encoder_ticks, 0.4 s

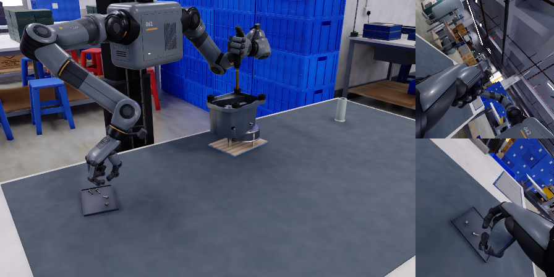R joints 8 91 -46 115 50 -84 146, 385 -532 54, 0 2 -100, -26 -96 -2, 1, tips 17 34 107, 25 59 109, 6 44 75, -13 40 67. L joints 5 38 1 126 136 -67 37, 376 67 399, -69 -70 21, -72 69 -5, 0, tips 70 -94 79, 24 -33 67, 6 -31 61, -12 -30 56. Torso joints 661. Base. Camera 1235 -1138 613, -56 73 -39, 79 61 0
2135,3088,1529,3356,2615,1096,3706,1,17,34,107,25,59,109,6,44,75,-13,40,67,2109,2479,2058,3487,3591,1283,2465,0,70,-94,79,24,-33,67,6,-31,61,-12,-30,56,661,0,0,2048

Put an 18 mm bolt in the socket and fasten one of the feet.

2143,3008,1497,3285,2564,1083,3729,1,18,34,107,26,59,109,6,44,74,-13,40,66,2107,2476,2057,3480,3594,1281,2465,0,67,-95,79,24,-35,63,6,-34,58,-12,-31,52,660,0,0,2048
